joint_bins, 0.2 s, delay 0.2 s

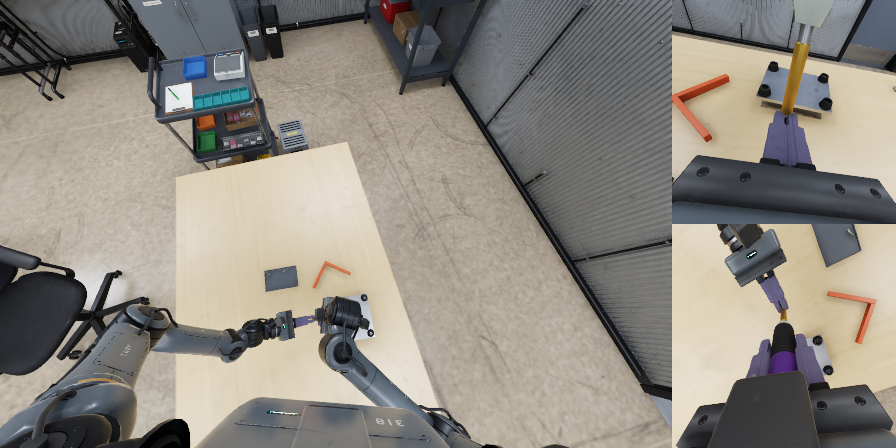R joints -15 2 -56 112 63 -92 -99, 195 43 278, -8 28 -96, 100 1 -8, 29. L joints 25 37 -127 73 42 20 -139, 180 100 123, 25 -87 -42, -96 -28 0, 3. Torso joints 708. Base. Camera 216 4 1055, 36 2 -93, 7 -100 0

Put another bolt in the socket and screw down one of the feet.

128 128 128 128 128 128 128 0 128 128 128 128 128 128 128 0 128 128 128 128
